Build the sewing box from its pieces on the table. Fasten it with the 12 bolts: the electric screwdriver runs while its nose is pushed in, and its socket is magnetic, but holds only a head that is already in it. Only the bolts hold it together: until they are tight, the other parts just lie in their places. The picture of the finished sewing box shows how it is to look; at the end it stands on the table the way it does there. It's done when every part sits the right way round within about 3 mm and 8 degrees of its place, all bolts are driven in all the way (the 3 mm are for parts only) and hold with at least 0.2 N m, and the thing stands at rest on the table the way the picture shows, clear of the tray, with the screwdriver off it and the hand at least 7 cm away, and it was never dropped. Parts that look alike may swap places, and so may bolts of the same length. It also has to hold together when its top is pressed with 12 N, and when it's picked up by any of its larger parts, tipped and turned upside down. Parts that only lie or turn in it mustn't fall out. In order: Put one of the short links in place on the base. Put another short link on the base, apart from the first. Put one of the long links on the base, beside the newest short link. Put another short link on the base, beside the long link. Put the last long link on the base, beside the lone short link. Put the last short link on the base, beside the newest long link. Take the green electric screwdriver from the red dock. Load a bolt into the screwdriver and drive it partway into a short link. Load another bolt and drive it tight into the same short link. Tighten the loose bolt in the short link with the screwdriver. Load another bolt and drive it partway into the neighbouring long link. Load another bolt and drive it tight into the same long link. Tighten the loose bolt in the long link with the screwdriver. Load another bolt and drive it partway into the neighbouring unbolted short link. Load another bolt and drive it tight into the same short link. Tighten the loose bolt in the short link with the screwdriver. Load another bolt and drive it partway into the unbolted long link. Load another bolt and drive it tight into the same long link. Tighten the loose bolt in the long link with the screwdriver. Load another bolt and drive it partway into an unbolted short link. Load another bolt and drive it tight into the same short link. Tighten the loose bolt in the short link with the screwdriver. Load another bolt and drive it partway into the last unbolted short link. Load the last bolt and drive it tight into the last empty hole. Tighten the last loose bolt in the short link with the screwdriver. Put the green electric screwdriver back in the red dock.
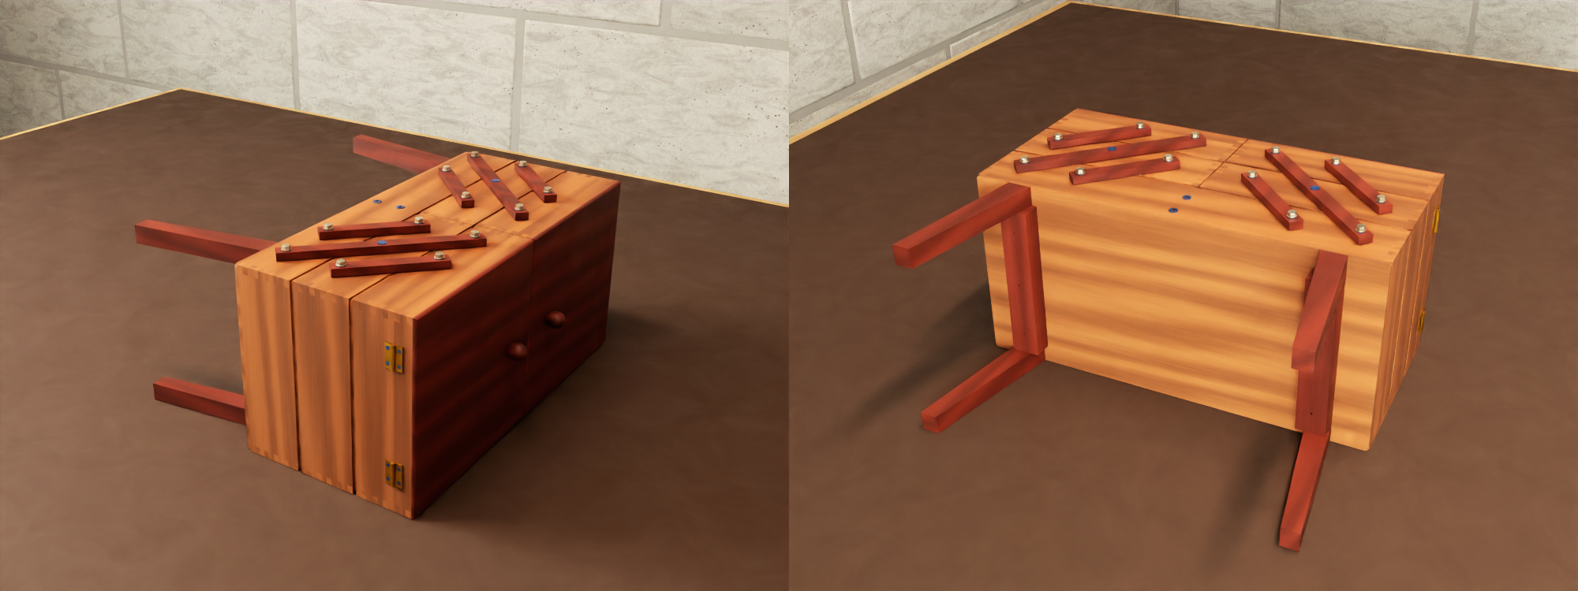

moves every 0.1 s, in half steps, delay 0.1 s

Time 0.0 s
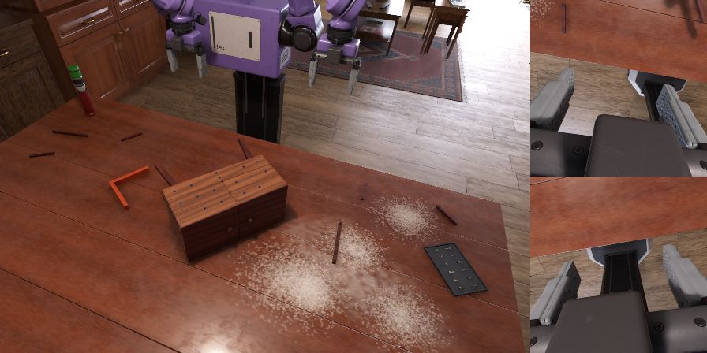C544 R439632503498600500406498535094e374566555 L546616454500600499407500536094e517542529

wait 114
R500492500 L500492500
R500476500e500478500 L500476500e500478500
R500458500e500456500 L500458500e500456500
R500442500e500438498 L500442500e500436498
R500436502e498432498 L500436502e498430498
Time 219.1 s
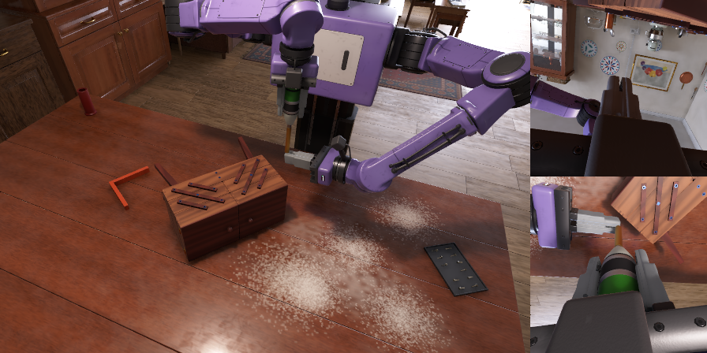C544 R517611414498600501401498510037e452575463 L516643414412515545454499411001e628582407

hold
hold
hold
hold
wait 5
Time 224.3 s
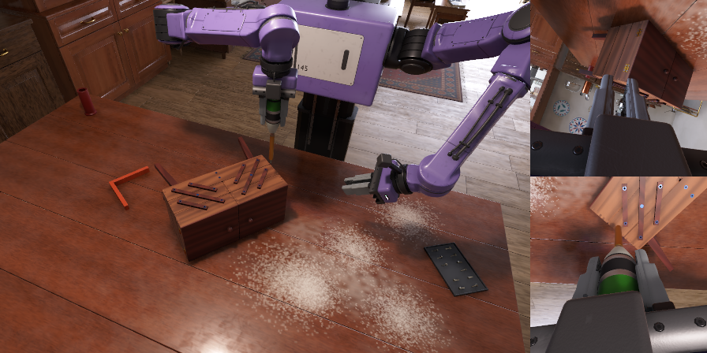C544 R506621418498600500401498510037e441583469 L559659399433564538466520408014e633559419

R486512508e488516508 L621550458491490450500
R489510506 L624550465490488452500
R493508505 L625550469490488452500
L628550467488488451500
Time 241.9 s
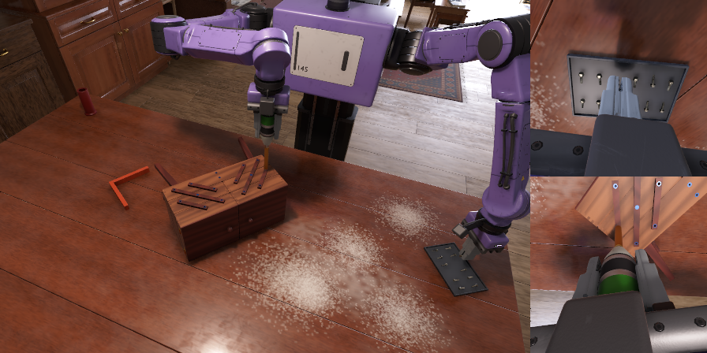C544 R504632420498600500401498510037e438590471 L638693373504600500511500401002e619565411

R500498500 L483486505503504507500
R500494500 L465474512506506511500
R500488500 L442462518511510520500e523468520
R500484500e500496498 L423454525513512529500
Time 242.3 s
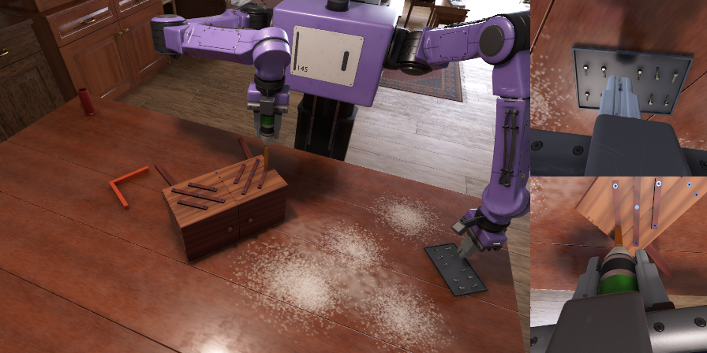C544 R504632420498600500401498510037e438590471 L634690374499600502508502400002e620562413

R500476500 L403448534518514536500
R502472502 L390446538519516540500
R502472502 L381446540519518544500
R502470498 L377444539518518546500
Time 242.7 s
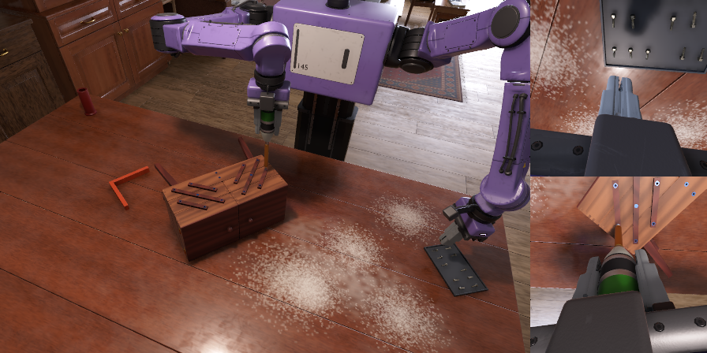C544 R504628421498600500401498510037e438588471 L617682379480597512499512401002e626556417

R509468495 L377444539516518547500
R520464491 L377444539516518547500
R526462488 L379444542514518547500
R529460487e528476480 L377444541514516547500
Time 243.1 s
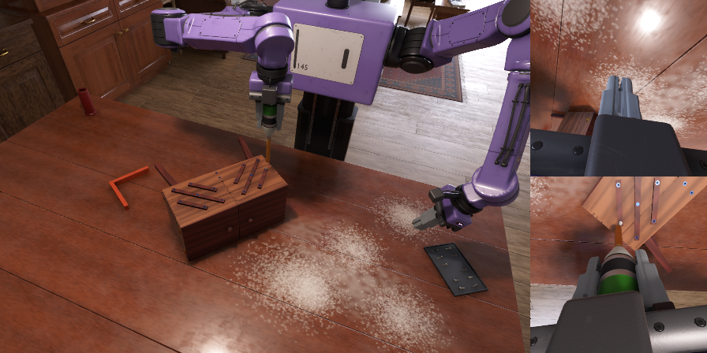C544 R506624420498600500401498510037e440585470 L600674385461589522487518402002e630555419

R531460487 L375442539514514549500
R529458487 L373442539512514549500
R531456485 L371442538511514551500
R529460485 L373442541509514550500
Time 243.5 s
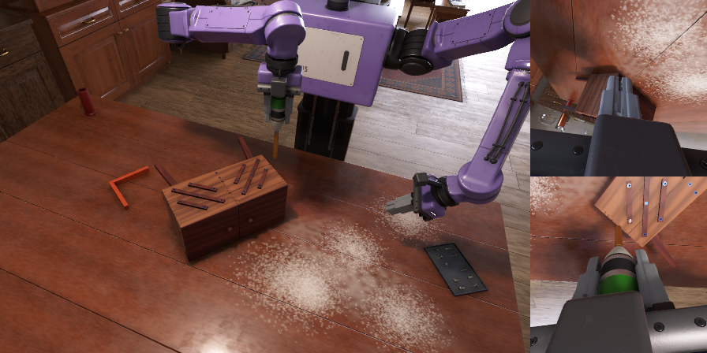C544 R511617417498600500401498510037e445580467 L577663391440573532472518406002e636558421

R527464486 L374444545509512550500
R522470490 L374444547509510550500
R520472491e520486487 L374444549509508550500
R518474491 L371444551507508550500
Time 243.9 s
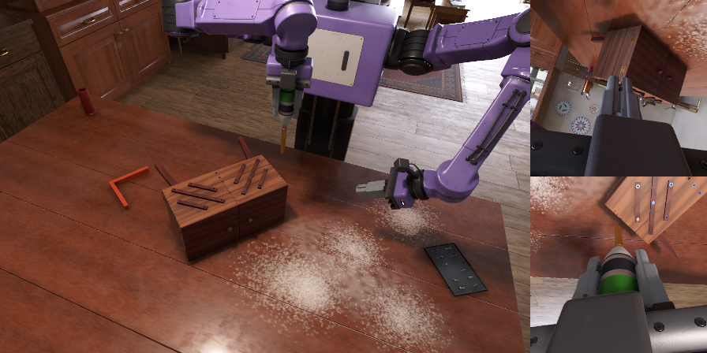C544 R515612415498600500401498510037e449576465 L557654398425553540461514409002e639565418

R516478493 L369446550507506550500
R511484494 L369450550507504550500
R509486495 L376456547506504546500
R509490495 L385462543505502541500
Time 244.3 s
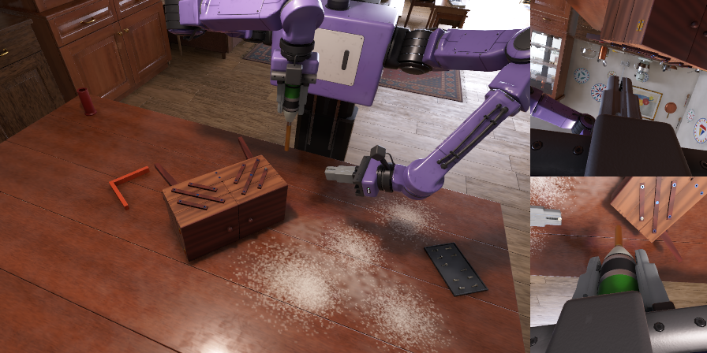C544 R517609414498600500401498510037e452574463 L537646406416530545455506411002e638574413

R507492497 L400472537505500531500
L417482532504500525500
L439492526
L456500521
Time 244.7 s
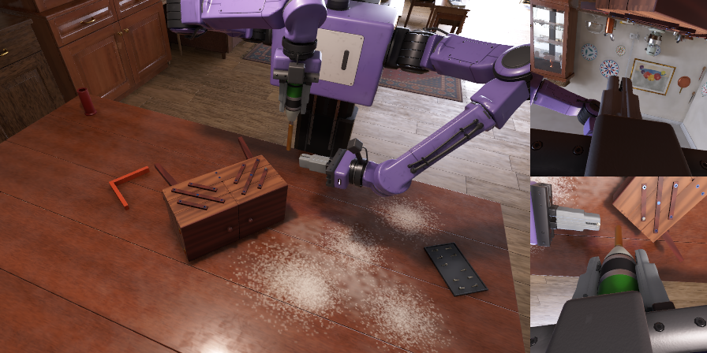C544 R518608413498600500401498510037e453573463 L524642411413517546454501411002e633579409

L474502512501498504500
hold
hold
hold
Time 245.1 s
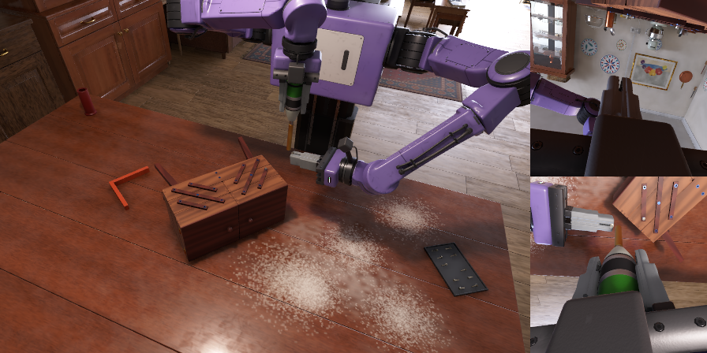C544 R518608413498600500401498510037e453573463 L519642413412515545454500411002e630582407

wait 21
L500500502
L497500504
L493500505
L491500507
